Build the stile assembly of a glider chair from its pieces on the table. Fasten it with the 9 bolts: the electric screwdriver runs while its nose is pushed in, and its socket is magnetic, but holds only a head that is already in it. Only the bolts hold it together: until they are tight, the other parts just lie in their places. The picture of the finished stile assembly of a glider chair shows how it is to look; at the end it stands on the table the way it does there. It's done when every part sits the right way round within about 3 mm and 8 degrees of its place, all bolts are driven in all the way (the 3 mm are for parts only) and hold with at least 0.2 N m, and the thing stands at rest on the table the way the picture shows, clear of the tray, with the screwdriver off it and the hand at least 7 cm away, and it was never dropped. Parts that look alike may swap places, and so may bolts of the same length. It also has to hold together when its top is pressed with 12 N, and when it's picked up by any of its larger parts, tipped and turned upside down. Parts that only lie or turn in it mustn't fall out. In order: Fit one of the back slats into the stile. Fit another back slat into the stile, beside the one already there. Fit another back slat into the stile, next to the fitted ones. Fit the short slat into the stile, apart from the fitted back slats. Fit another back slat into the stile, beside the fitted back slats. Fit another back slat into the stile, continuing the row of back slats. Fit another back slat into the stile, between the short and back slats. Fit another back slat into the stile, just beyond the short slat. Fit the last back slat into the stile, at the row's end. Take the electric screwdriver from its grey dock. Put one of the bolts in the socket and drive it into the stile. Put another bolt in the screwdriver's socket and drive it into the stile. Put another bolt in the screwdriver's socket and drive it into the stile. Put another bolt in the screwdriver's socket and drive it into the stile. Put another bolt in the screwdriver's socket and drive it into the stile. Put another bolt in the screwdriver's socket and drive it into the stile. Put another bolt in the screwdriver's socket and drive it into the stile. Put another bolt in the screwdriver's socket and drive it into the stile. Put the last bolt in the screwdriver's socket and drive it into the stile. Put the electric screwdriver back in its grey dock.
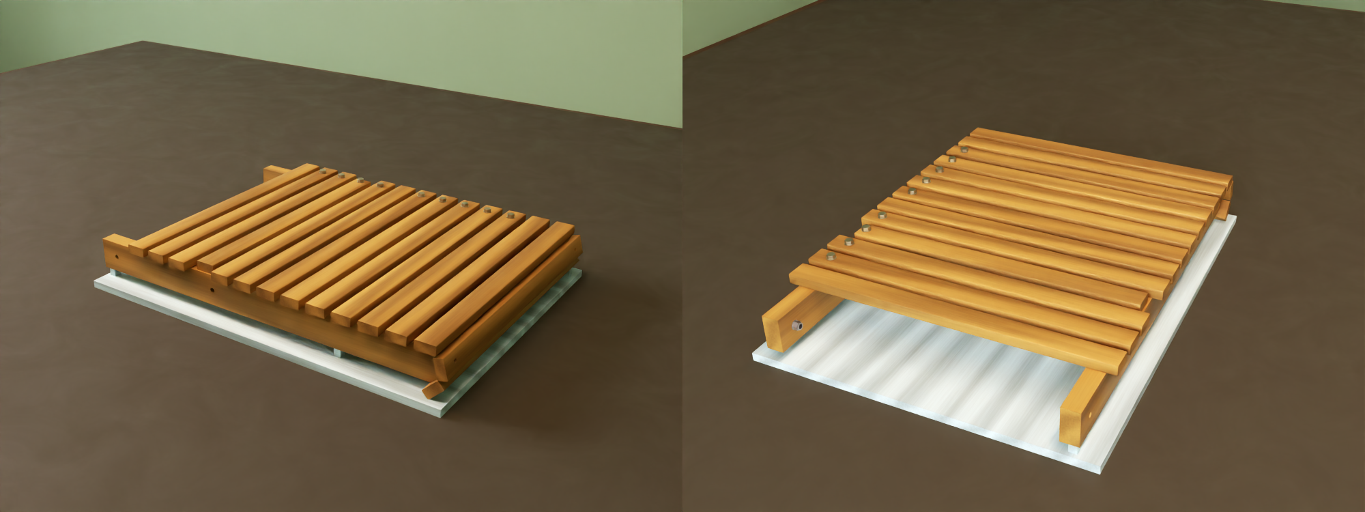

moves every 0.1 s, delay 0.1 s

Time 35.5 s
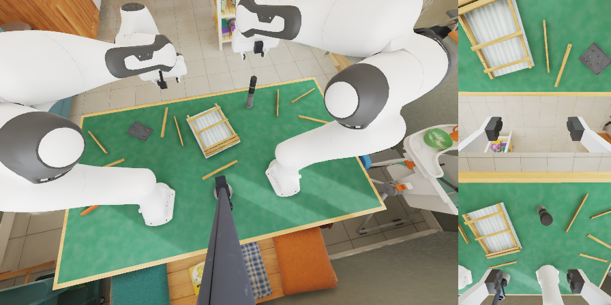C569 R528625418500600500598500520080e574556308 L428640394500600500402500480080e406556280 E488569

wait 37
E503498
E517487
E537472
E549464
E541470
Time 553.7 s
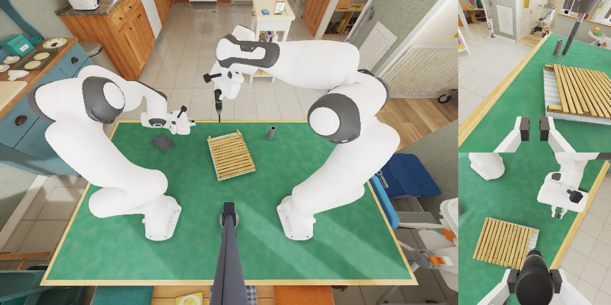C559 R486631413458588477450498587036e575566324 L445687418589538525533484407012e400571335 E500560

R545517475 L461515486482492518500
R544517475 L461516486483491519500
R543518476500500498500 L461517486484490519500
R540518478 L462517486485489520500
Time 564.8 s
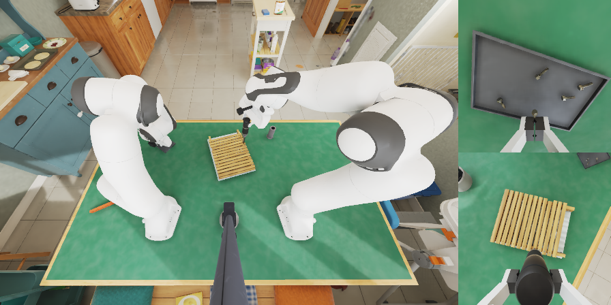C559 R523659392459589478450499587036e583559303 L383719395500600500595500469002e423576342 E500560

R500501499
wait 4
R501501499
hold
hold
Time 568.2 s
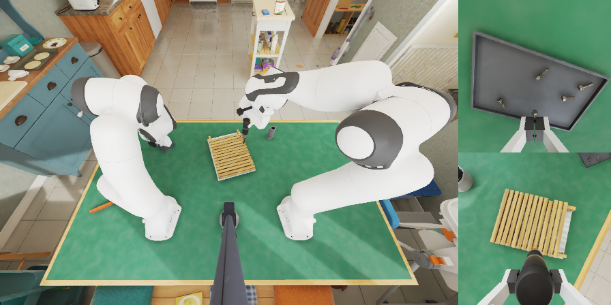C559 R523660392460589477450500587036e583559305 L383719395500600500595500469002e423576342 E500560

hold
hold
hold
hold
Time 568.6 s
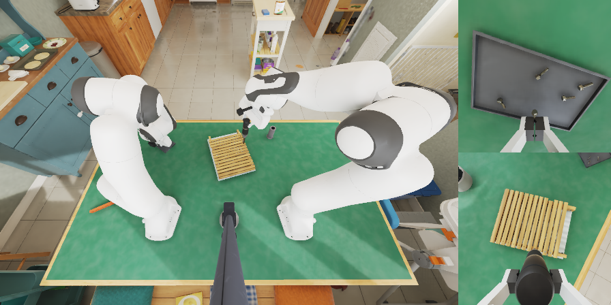C559 R523660392460589477450500587036e583559304 L383719395500600500595500469002e423576342 E500560

hold
hold
hold
R500505500 L502499501500501498500
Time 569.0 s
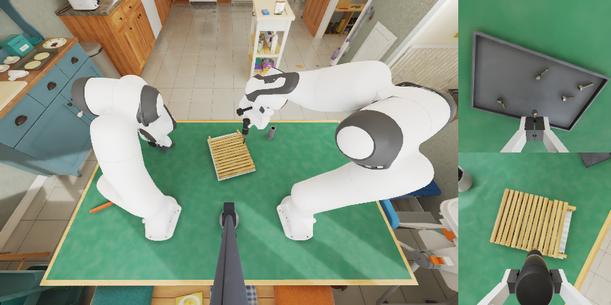C559 R523660392460589477450499587036e583559304 L383719395500600500595500469002e423576342 E500560

R500506500 L507496503501503496500
L515492506502505493500
L524488509504508489500
L532484511506510486500
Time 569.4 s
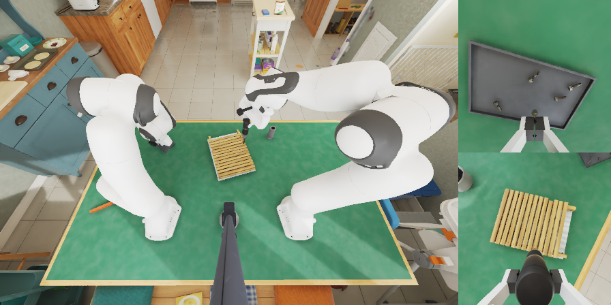C559 R523661392460589477450500587036e583559305 L385717395504600501594497466002e421575340 E500560

L539480514507512482500
L543478515508514480500
L543477516510514480500
L544478516512513480500
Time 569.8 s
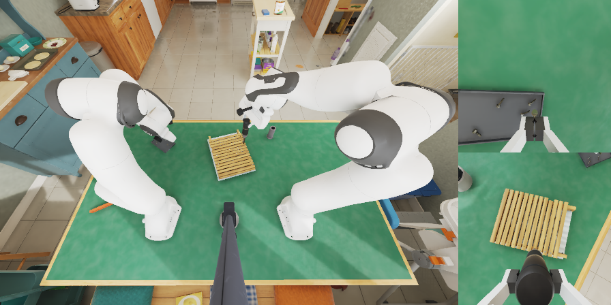C559 R523661392460589477450500587036e583559305 L402709401530595508583479448002e415570334 E500560

R500506499 L543479516512513480500
L543481515513513481500
L543481515514512481500
L543482515515511481500
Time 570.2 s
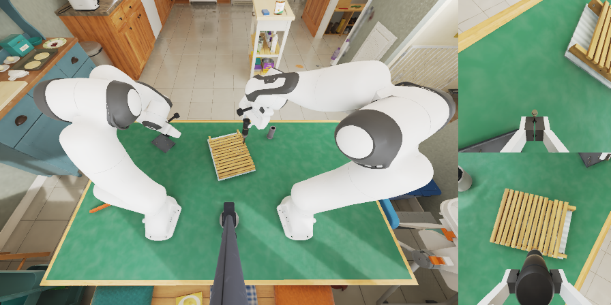C559 R524661392459589477450500587036e583559305 L420700408556581515563470429002e414568331 E500560

L542483515516510481500
L542484516517509481500
L543484516517508481500
L543485516517507481500
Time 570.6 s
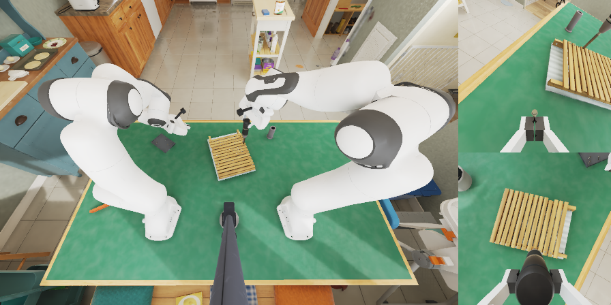C559 R524661392459589477450499587036e583559305 L439693414578559521543474414002e414569333 E500560

L542487515518506481500
R500506500 L539489515518505483500e507514519
L535491513516503485500
L528492510513502487500
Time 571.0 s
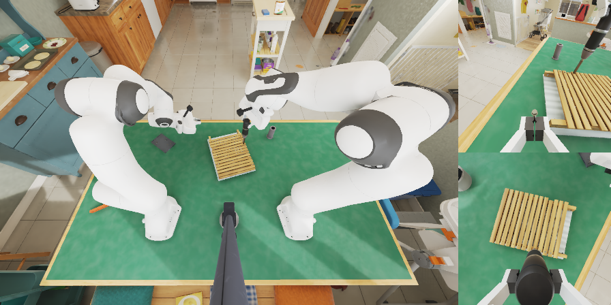C559 R524661392459589477450499587036e583559305 L454688420591534524530487406002e415574340 E500560

L519495507509501491500
L511497504505501495500
R500505499 L504499502502500497500
hold
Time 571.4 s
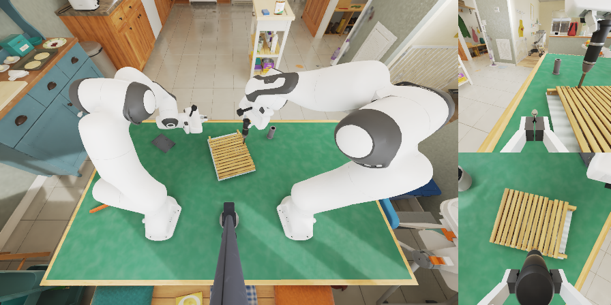C559 R524661392459588477450500587036e582559305 L465684424596515526526499403002e417577344 E500560

L500501499500500500500
R500505499501501500490
R499505499501501499490
R499505499501500499490
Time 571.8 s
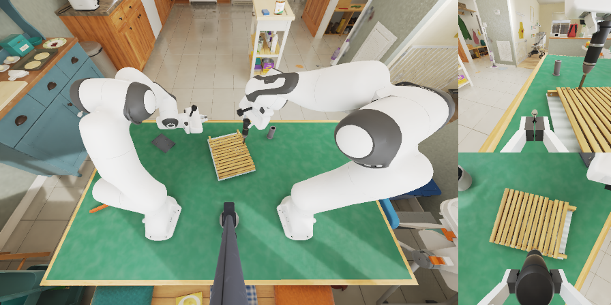C559 R524661392459588477450499587036e583559305 L465684424596514526526500403002e417578345 E500560

hold
hold
hold
hold
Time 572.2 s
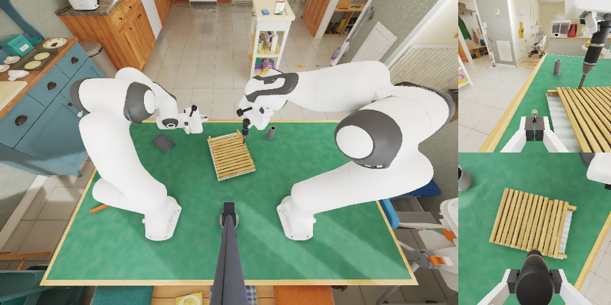C559 R523661392460589478450499587036e582559305 L465684424596514526526500403002e417578345 E500560

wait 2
R500504500
R500503501
R499501502499500499500
R498500505498501498500
R495501508496500497500
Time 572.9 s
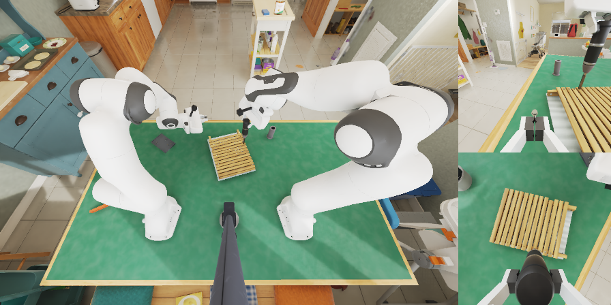C559 R523661392460589477450500587036e582560306 L465684424596514526526500403002e417578345 E500560

R494502511494500496500
R493503513494500496500
R493504513493501496500
R492504513493501496500
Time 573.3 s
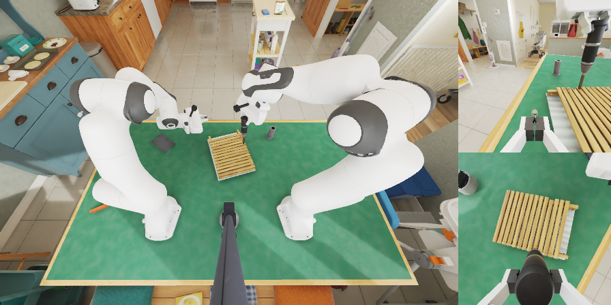C559 R521661397465588469450510586036e581562314 L465684424596514526526500403002e417578344 E500560

R492505512493500496500
R492505512493500496500
R493506513493500496500
R493506512493500496500
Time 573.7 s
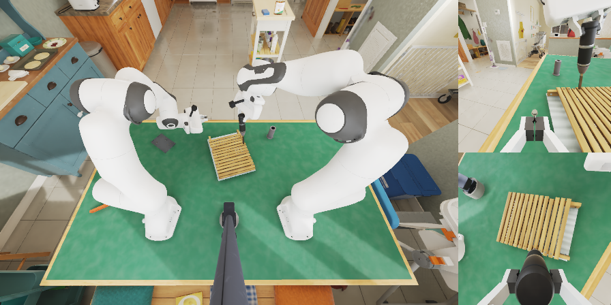C559 R517662402471587459452523584036e579566325 L465684424596514526526500403002e417578344 E500560

R495506511494501497500
R496505508496501498500
R497503505497500498500
hold
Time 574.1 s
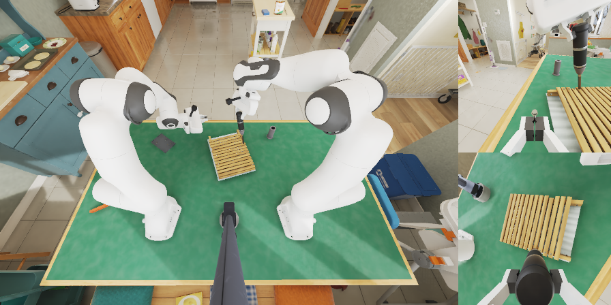C559 R515663406475584452453533582036e577571334 L465684424596514526526500403002e417578344 E500560

R500500500500500500500
R500498500
R499495500
R498490500
